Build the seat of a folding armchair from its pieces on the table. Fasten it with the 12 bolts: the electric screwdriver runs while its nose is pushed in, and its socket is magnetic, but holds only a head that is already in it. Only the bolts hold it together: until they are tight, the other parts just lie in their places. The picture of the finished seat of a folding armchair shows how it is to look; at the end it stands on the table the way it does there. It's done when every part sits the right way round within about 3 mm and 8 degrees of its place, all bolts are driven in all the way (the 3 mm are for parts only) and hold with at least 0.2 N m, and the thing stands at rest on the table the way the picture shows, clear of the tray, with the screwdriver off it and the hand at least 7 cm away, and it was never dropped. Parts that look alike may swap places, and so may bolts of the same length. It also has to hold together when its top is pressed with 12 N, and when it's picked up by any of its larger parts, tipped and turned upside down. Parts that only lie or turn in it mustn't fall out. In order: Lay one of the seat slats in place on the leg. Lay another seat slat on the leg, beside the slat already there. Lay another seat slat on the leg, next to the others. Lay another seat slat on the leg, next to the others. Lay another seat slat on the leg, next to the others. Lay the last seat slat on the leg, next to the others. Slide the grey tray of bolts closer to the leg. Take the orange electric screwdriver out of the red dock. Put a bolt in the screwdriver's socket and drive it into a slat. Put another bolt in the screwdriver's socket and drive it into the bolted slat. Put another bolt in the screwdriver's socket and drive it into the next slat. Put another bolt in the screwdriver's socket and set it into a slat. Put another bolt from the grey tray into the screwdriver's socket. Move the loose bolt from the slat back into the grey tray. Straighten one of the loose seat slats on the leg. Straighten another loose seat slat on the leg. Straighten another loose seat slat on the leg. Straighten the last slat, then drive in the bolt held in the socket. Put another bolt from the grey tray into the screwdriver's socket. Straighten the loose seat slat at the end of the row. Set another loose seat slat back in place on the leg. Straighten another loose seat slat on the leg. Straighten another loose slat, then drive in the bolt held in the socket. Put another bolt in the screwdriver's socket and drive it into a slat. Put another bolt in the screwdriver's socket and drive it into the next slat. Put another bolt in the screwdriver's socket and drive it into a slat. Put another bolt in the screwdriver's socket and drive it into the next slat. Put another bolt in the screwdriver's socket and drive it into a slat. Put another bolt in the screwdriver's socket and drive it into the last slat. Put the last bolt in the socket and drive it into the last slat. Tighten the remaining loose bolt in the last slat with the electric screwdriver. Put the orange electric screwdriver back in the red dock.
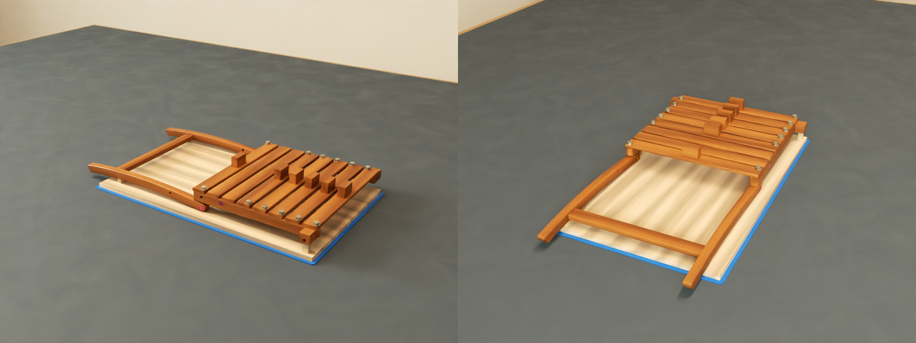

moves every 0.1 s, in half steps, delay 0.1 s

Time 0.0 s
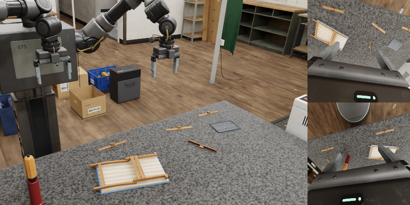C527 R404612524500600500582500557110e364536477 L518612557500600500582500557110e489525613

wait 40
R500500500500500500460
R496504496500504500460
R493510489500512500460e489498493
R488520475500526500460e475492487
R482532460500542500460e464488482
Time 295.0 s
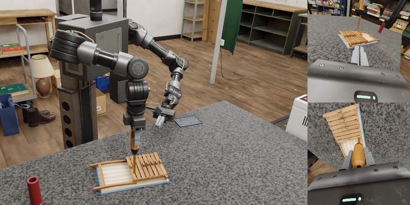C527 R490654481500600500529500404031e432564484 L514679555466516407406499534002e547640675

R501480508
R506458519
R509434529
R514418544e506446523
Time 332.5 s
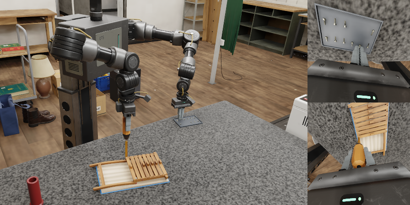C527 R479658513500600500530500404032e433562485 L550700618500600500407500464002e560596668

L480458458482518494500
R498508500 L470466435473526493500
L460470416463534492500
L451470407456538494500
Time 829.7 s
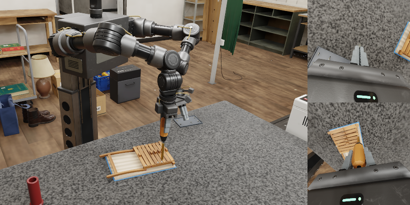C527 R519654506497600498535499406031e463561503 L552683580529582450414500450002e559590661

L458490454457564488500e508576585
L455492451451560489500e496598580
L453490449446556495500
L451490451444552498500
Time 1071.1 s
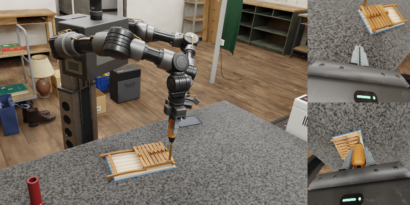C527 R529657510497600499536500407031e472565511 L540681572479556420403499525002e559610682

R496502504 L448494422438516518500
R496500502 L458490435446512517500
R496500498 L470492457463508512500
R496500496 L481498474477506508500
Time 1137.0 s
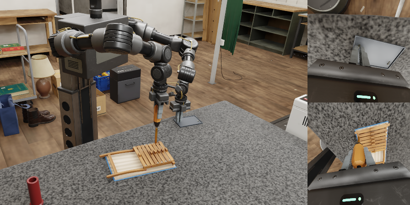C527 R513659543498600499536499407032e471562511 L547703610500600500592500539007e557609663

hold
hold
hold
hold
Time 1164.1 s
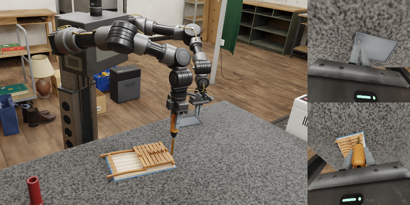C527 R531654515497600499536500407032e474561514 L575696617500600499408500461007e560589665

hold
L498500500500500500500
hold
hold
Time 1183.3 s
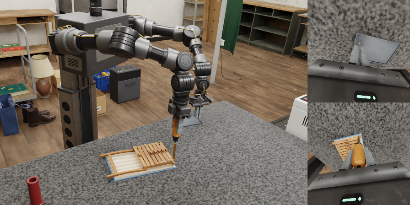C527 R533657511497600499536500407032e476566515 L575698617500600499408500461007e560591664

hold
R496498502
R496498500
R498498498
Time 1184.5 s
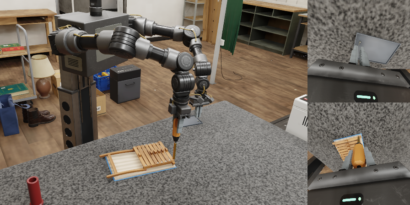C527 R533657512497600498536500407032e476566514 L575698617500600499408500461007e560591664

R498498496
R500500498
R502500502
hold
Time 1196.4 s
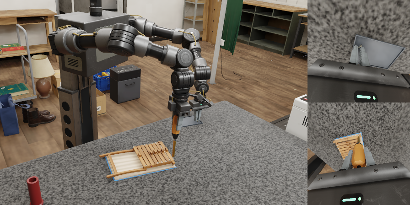C527 R532654512497600499536500407032e475564514 L575703616500600500409500459007e559595662

R486496495
R479496492
R479498492
R486498495
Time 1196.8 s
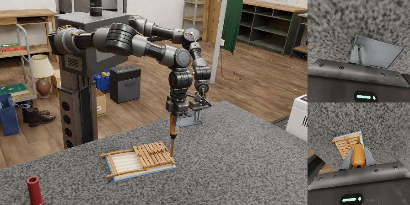C527 R529654510497600499536500407032e472563511 L575703616500600500409500459002e559595662

hold
hold
L500500502500500500497
hold
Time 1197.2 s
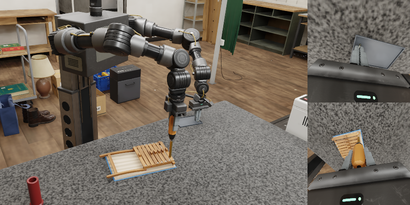C527 R528654510497600499536500407032e472562510 L575703616500600500409500459002e559595662

hold
L498500500500500500505
hold
hold
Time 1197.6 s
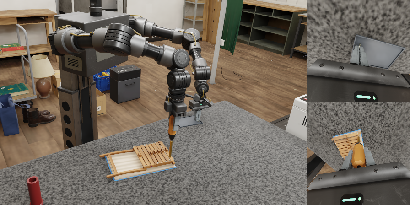C527 R528654510497600499536500407032e472562510 L574703616500600500409500459002e559595662

hold
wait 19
R498500500 L500494502
R498506500 L500482502
R498510500 L496466498498502500500
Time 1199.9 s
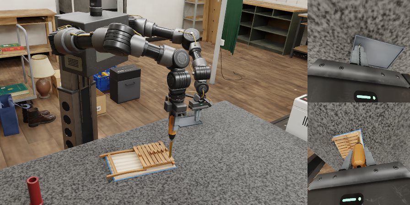C527 R528654510497600499536500407032e472563510 L574703617500600500409500459002e559594663

R500512500 L491452489494504497500
R500510500 L481452474486512495500
R500508500 L466462454477524492500
R500506500 L452470435469534491500
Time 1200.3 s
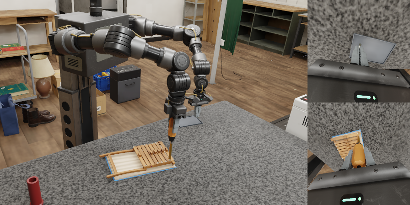C527 R528657510497600499536500407032e472565510 L572694613502600493407500465002e561588667

R502506502 L444470420461538492500e503492526
R502506502e502506500 L437468411456540494500
R500508502 L433470409450542495500
R500510500 L429476408446540499500
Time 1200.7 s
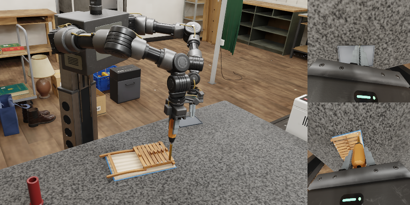C527 R528658510497600499536500407032e473565510 L562689599504595470401500487002e561587671

R500510500 L429472406441538504500e498548538
R500512500 L427478408437534508500
L429482410433530511500
L432488419430524513500
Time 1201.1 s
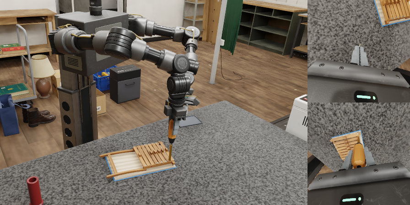C527 R528659510497600498536500407032e473566510 L546683578489574433401499516002e560602678

L441488424430520515500
R500508500 L447492430434518517500
L456492439442516518500
L464494454454512514500
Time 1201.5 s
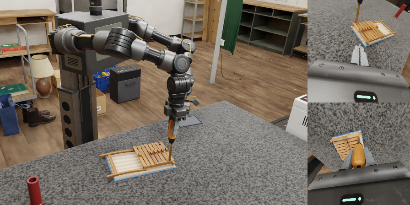C527 R528659510497600498536499407032e473566510 L535681563472536411405500530002e553623677

L475496471469508509500
L485498484483504506500
R500508502
hold
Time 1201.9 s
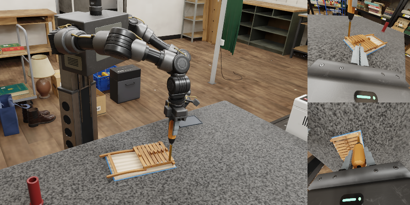C527 R528659510497600498536500407032e473566510 L530680558465516408406500535002e549630674

hold
hold
hold
hold
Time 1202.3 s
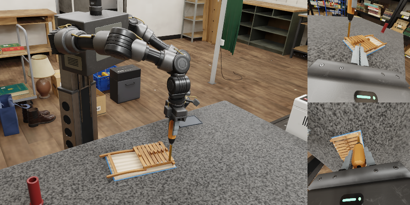C527 R528659510497600498536499407032e473566510 L530680558465516408406500535002e549630674

hold
R500508500
hold
hold
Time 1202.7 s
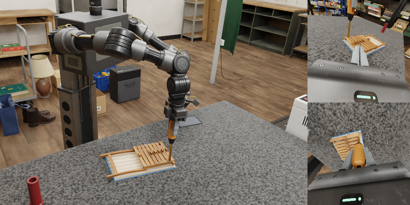C527 R528659510497600498536499407032e473566510 L530680558465516408406500535002e549630674

hold
hold
hold
hold
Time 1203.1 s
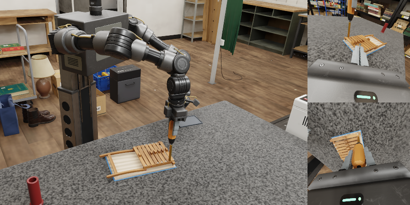C527 R528659510497600498536499407032e473566510 L530680558465516408406500535002e549630674

hold
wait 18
R498496500
R498474502
R498468502
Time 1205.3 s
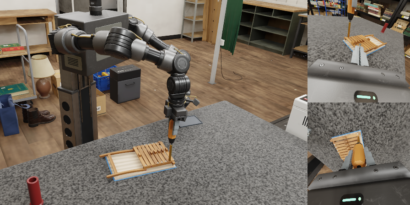C527 R528658510497600498536499407032e472565510 L530680558465516408406500535002e549630675

R498474502
hold
R498496500
hold
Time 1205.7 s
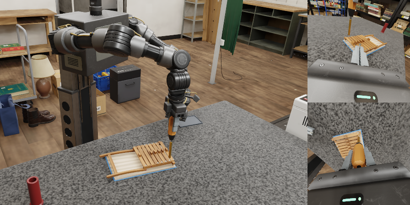C527 R528655510497600499536500407032e472563510 L530680558465516408406500535002e549630675

hold
hold
hold
hold
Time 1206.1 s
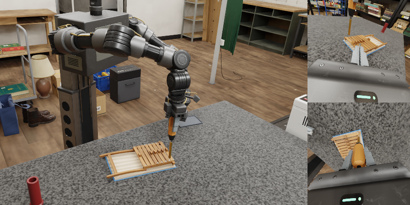C527 R528655510497600499536500407032e472563510 L530680558465516408406500535002e549630675

hold
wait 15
R502490504
R503478508
R502454518
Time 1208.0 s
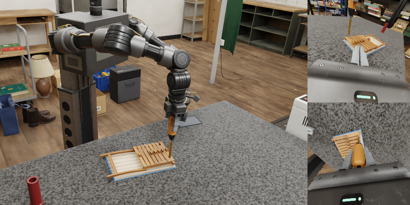C527 R528653511497600499536500407032e472562510 L530680558465516408406500535002e549630675

R501434528
R504420543
R503418553
R507430569e504450537
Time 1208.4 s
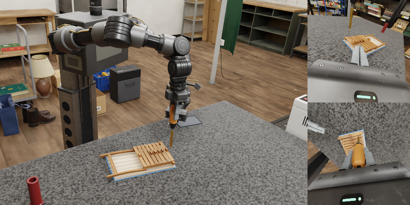C527 R529639518497600498536500407032e471553513 L530680558465516408406500535002e549630674

R508452583e510454545 Le506496497
R508474595
R506486603
R502494605
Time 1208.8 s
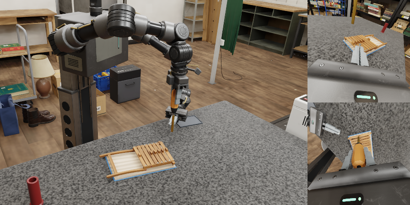C527 R530633536497600498536499407032e474547522 L530680558465516408406500535002e550630674

R500498599
R500502582
R501506566
R503508549
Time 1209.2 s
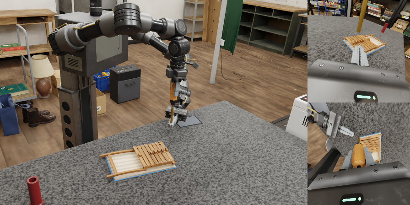C527 R530633552497600498536499407032e478547527 L530680558465516408406500535002e550630674

R501510534
R500506520
hold
hold
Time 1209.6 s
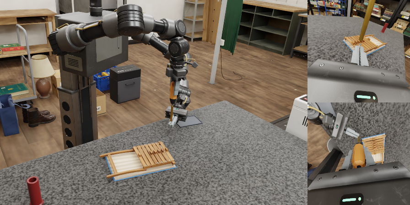C527 R531635558497600499536500407032e480548531 L530680558465516408406500535002e550630674

hold
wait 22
R498502500
R498508502
R498512500
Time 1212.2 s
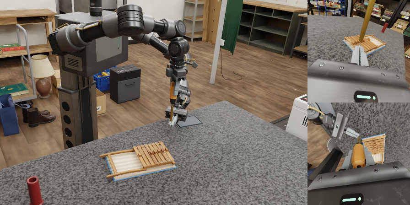C527 R531636558497600499536500407032e480549531 L530680558465516408406500535002e550630674

R498510498 L500498500
R500506496
R500504498
R500502502
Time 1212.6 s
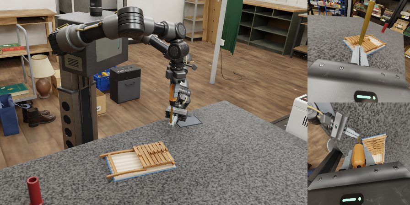C527 R531638558497600499536500407032e481550530 L530680558465517408406500535002e550630674

R497502506
hold
R494500503 L498496500498500500500
R496500500
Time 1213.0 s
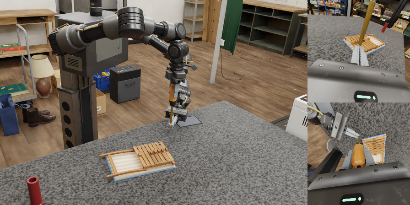C527 R530638559498600498536499407032e481550530 L530680558465517408406500535002e550630674

R498500496
R502500498
R502502504
hold
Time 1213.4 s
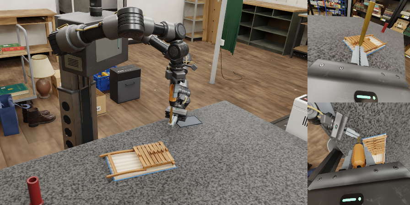C527 R530638558497600499536500407032e481550531 L530680558465516408406500535002e550630674

R496502502
R496502498
R501502494
R504502496
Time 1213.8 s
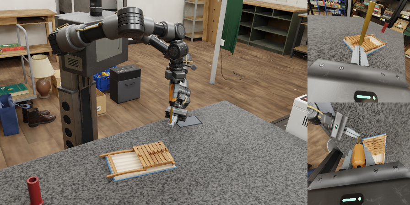C527 R530638558498600499536500407032e481550530 L530680558465517408406500535002e550630674

R504502504
hold
R500502504
R500502496
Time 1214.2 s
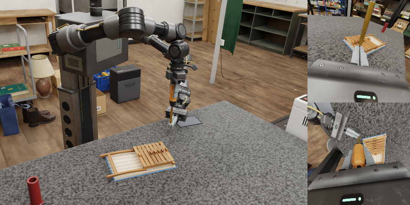C527 R531638559497600498536499407032e481550531 L530680558465516408406500535002e550630674

R501502492
R503502490
hold
hold
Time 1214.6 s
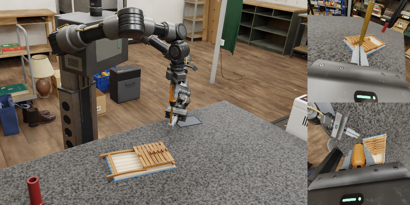C527 R531638558496600500536501407032e481551530 L530680558466517408406500535002e550630674

hold
hold
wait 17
R500502500
R500502502
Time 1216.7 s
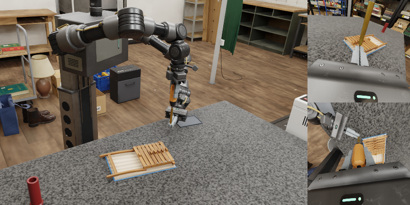C527 R531638558496600500536501407032e481551530 L530680558466517408406500535002e550630674

R500504504
R500510504
R500512502
R500510500
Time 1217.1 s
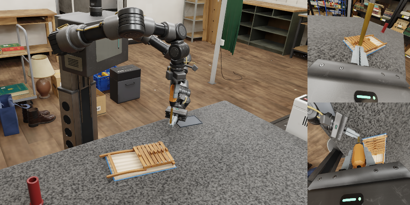C527 R531639558497600499536500407032e481551531 L530680558466517408406500535002e550630674

L500494498494500503500
R500506500 L498492498485500505500
L496490498479500508500
L496488498475500510500
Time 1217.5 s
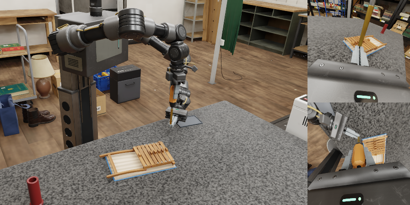C527 R531640558497600499536500407032e481552531 L530680558465511407406500535002e547634674

L496490498479500508500
hold
R500502500
R500498500
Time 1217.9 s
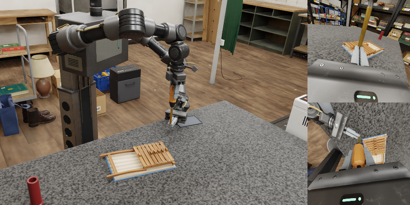C527 R531639558496600499536500407032e481551531 L530679557465500406406500535003e544638674

R500494500
hold
hold
hold
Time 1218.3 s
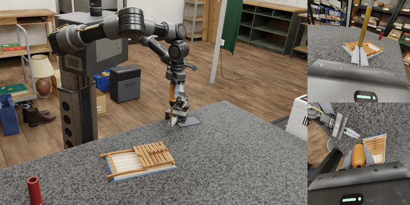C527 R531638558497600499536500407032e481551531 L530679557465500406406500535002e544638674

hold
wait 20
L500498500500500500514
L500498500500500500510
hold
